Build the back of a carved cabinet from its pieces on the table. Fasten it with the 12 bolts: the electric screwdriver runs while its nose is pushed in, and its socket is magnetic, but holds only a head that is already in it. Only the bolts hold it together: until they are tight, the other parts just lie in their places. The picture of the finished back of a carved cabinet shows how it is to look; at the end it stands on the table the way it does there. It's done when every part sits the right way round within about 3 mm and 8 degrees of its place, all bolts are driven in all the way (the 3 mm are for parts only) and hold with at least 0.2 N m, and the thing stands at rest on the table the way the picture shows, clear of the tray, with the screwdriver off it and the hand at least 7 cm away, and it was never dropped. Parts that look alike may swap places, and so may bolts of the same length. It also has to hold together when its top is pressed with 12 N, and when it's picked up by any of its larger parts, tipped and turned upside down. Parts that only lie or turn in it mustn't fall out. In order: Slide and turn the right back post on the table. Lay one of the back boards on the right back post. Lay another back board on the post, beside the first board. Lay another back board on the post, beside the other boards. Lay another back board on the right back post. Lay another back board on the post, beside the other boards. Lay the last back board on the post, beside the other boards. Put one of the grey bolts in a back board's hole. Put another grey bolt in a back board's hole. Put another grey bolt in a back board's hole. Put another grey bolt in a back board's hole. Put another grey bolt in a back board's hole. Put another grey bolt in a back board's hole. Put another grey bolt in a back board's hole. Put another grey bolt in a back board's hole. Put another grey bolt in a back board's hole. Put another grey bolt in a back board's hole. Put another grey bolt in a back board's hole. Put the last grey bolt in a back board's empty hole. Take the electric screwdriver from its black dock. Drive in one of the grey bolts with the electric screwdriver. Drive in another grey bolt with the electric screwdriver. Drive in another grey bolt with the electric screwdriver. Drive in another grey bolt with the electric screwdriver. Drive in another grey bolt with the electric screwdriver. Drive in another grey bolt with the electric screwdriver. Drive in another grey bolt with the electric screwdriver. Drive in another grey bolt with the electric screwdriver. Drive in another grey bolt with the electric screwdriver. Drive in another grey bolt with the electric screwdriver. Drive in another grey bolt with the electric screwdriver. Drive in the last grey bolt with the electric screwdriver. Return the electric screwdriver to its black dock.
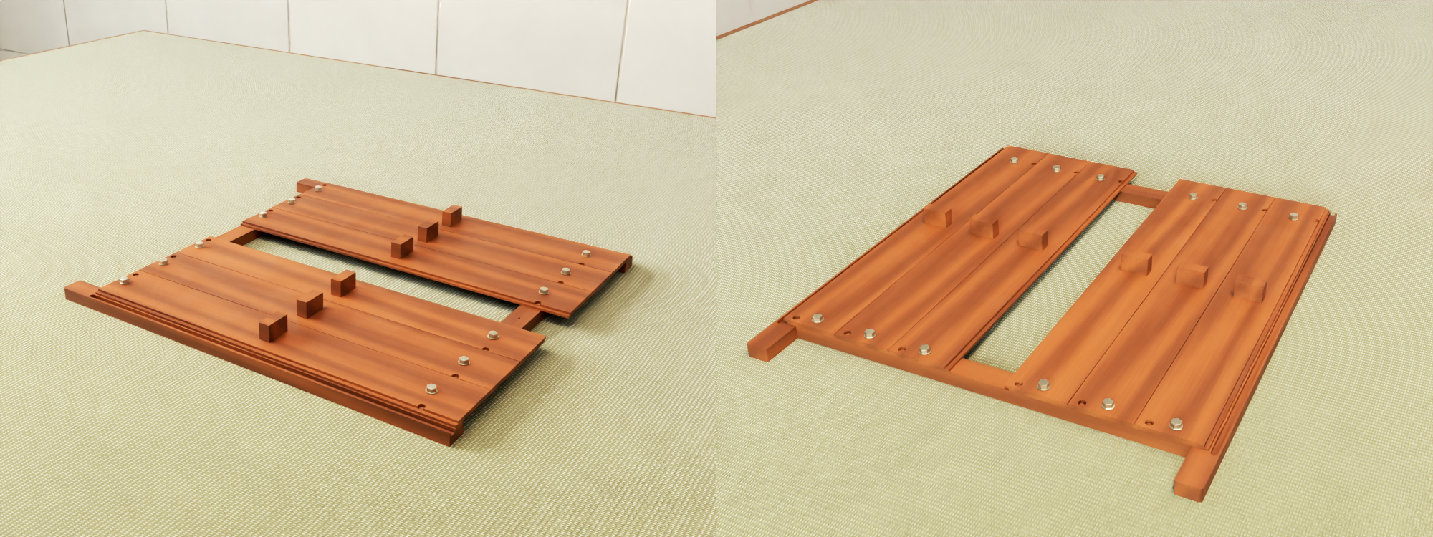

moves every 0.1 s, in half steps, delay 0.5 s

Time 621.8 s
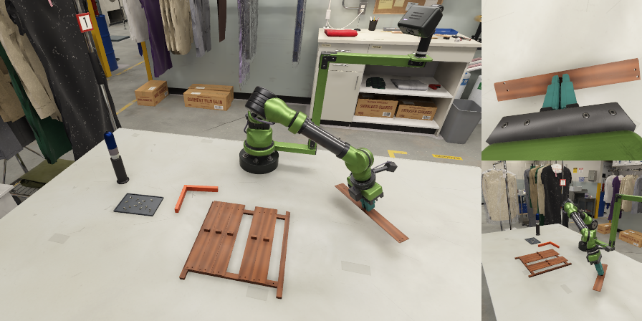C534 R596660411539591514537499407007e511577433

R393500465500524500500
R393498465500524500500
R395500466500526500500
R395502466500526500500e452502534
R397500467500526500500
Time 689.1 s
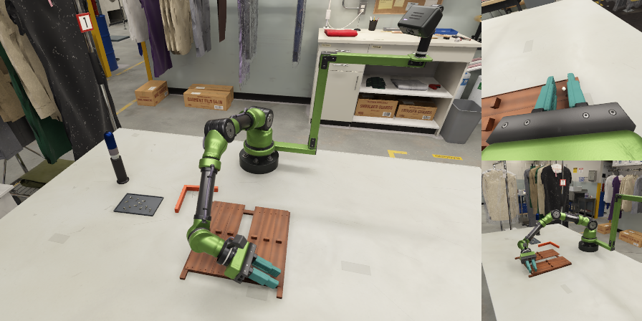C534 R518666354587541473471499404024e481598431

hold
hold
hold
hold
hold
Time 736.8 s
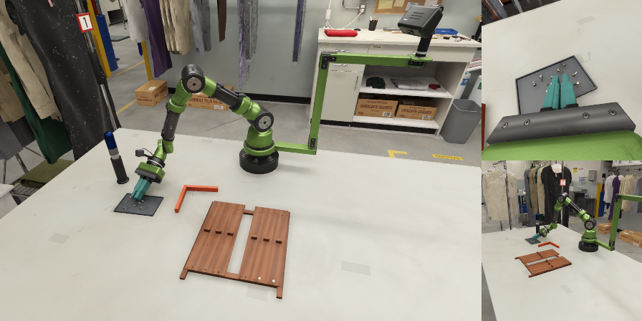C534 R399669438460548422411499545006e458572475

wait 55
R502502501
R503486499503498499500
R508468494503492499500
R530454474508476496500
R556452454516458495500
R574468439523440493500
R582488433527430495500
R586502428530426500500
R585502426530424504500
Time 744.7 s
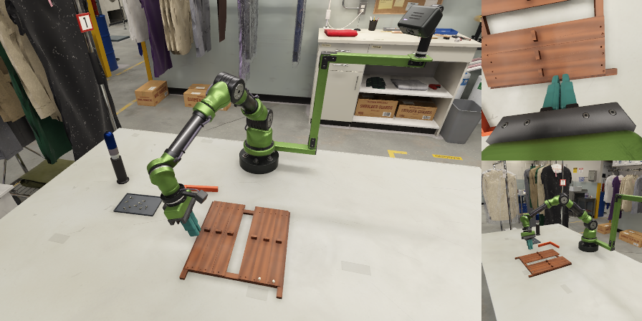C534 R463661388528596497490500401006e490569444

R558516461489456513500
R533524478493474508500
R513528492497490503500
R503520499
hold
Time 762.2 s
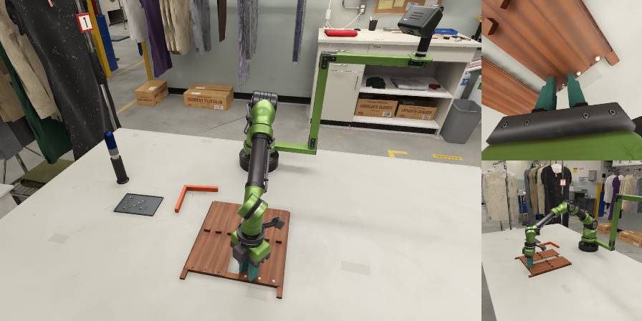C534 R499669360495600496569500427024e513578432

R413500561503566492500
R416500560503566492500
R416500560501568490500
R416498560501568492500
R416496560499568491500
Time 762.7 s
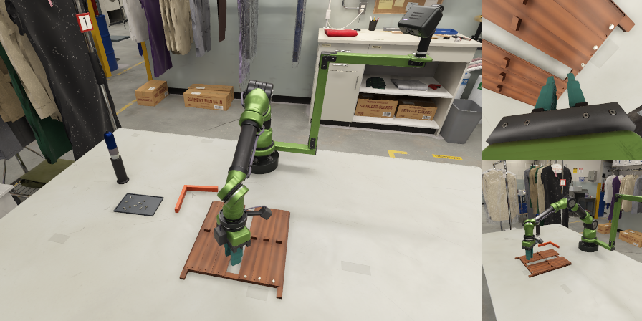C534 R487661369497600498543500410024e510572436

R417496558499570491500
R412498559496570492500
R412500559496570492500
R410500558496570494500
R412500554496570494500
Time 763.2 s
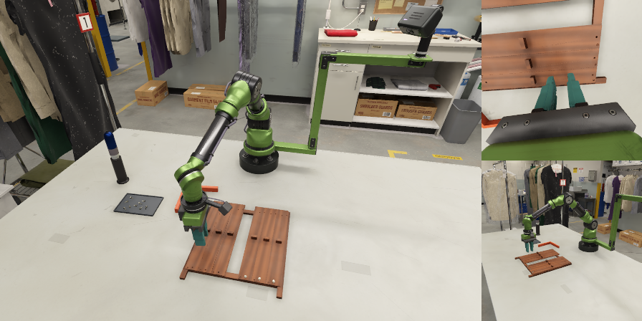C534 R464661385505600499482499402024e501567442

R413500557493570496500
R411500560492568497500
R413500561492568497500
R416500560492566497500
R419498557492564499500
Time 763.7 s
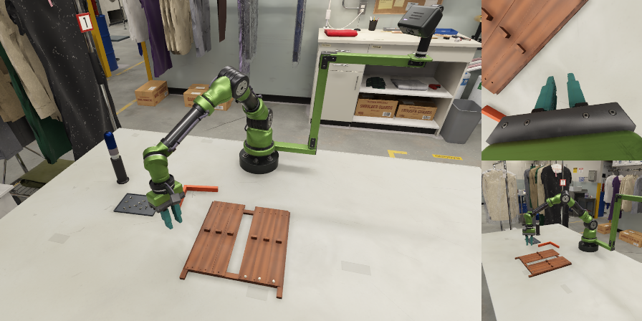C534 R441661400509599490426500433024e491566446

R424500556493560502500
R437512548495548502500
R452522534496536501500
R473528518497520501500
R487528508499508502500
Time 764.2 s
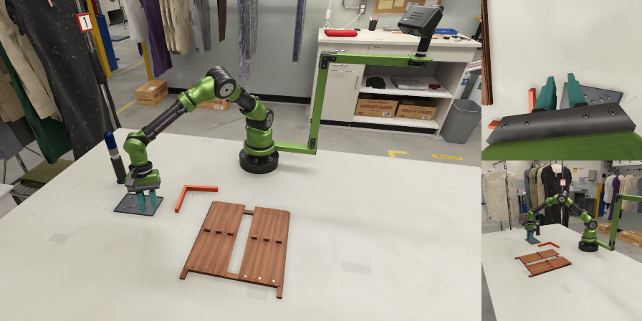C534 R418661416502598479401500489024e482567450

R497518501
R500506500500500500500
hold
hold
hold
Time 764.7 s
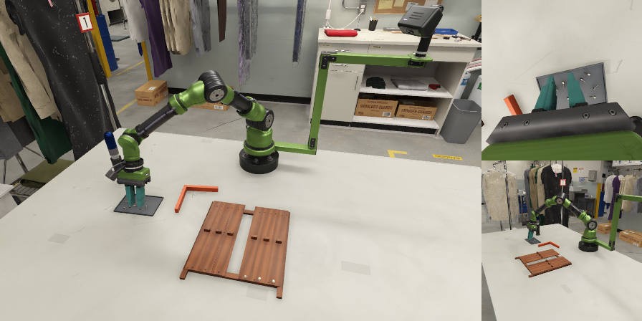C534 R405665425494597475403500523024e475571452

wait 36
R500502500500500500487
R502510501500504500500
R504516501500506500500
R502516501
R500512500
R500510500
R500510500
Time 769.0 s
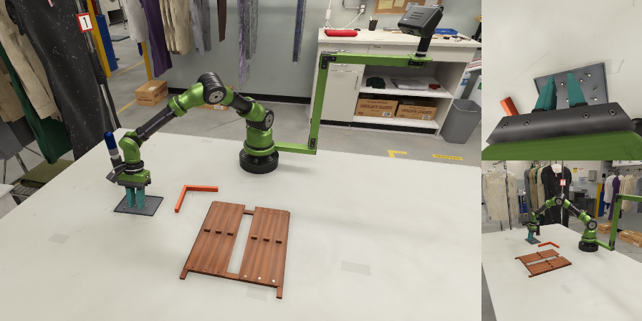C534 R405667425494597475403500524024e475572451

R500508500
R500506500500500500489
hold
hold
hold
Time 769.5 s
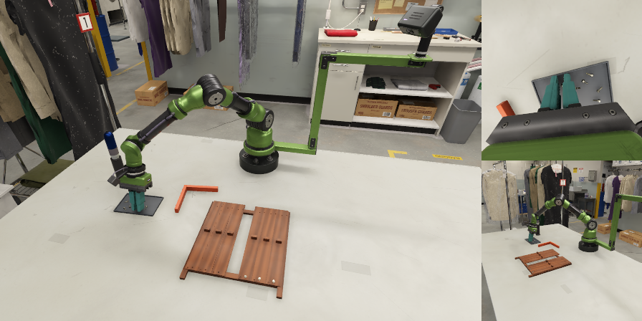C534 R405670425493597476403500526011e474573450

hold
hold
hold
hold
hold
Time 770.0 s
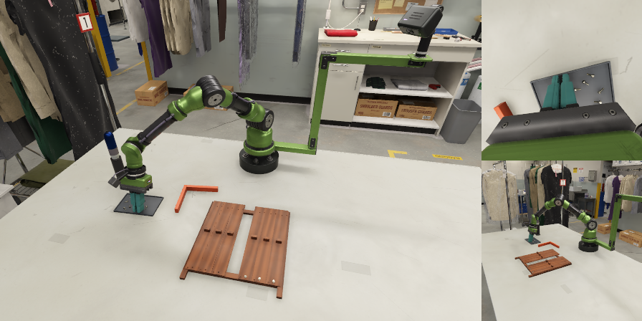C534 R405671425493597476403500526006e474574450

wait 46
R500500500
R503486499
R506468496497498501500
R522452478490488503500
R544450458482474502500
R569464441472462503500
R584482434464454500500
R592492430460450499500
R594492429460446495500
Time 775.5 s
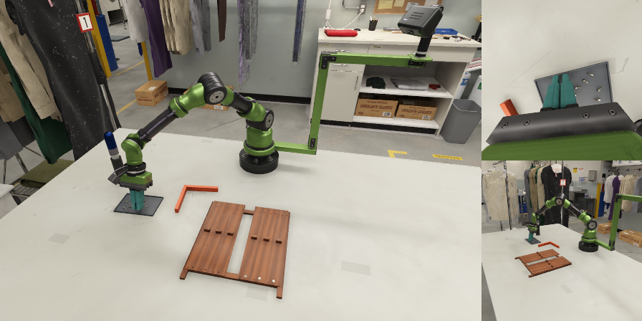C534 R406667425493596474403499525006e475572451

R594492429459446490500
R596492429460444488500
R597494428462444483500
R594494429463444479500
R590494429464444475500
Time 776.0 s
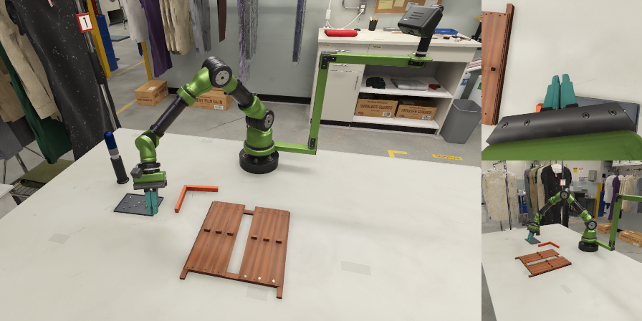C534 R427660408507585447401499486006e479562459

R585494430467446472500
R581496431474450472500
R578496434478454471500
R568504445483462475500
R552516459488472481500
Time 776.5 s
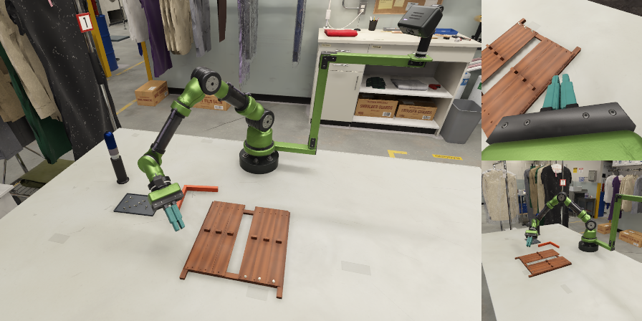C534 R452658389549559435421499439006e470569460

R532524475493484489500
R514526490498494495500
R503518497499498497500
hold
hold
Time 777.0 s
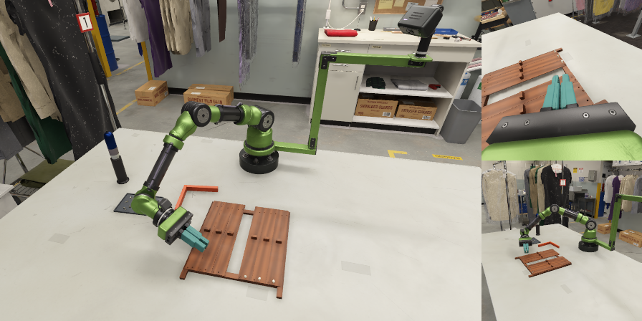C534 R472658373584530454452500412006e461591449

hold
hold
hold
hold
hold
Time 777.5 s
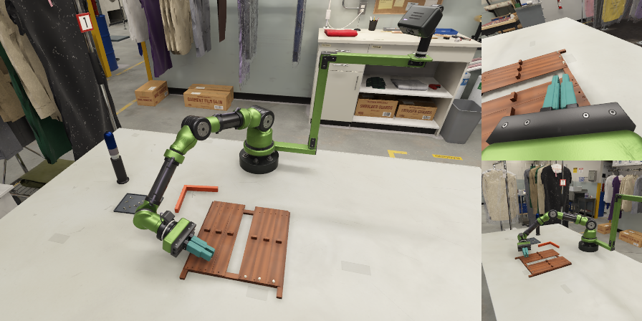C534 R475663370587526459457499410006e461602445

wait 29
R498500495
R493504485
R486506478
R485508476
R488506479
R491506484
R493506489
R498508495
R499508497
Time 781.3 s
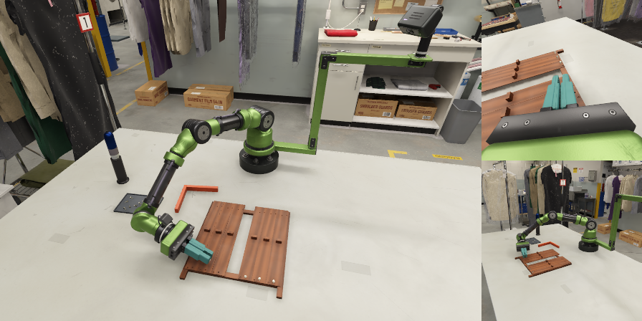C534 R473663368587526459458499409006e461605444

R500506500
hold
hold
hold
hold
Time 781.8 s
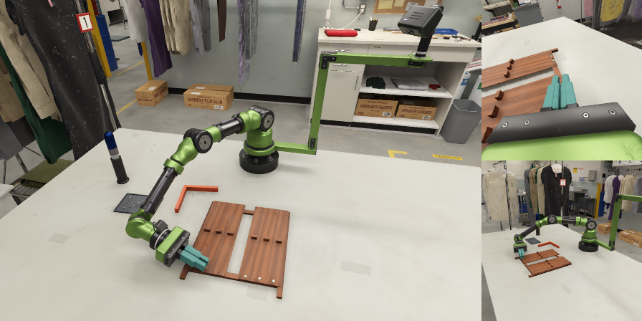C534 R471665364587526459457499410006e461612442

hold
hold
hold
hold
hold
hold
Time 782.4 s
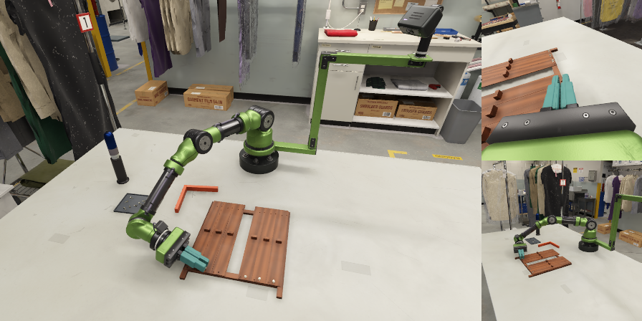C534 R471665364587526458457499410006e461612442

hold
R499500502
R500498500
R503498499
hold
R503502499
hold
R503502499
hold
R503502499
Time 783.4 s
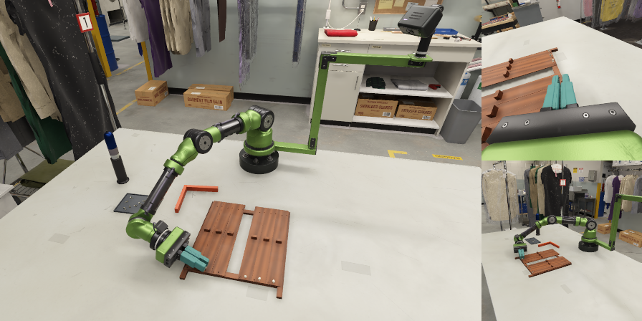C534 R471665364587526458457499410006e462612442

hold
R500502500
hold
hold
R500502500
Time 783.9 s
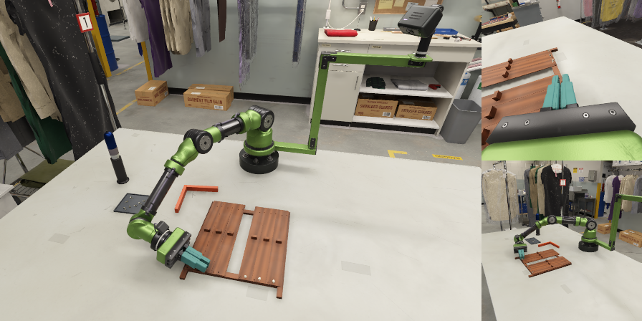C534 R472666364587526458457499410006e462612442

hold
hold
hold
hold
hold
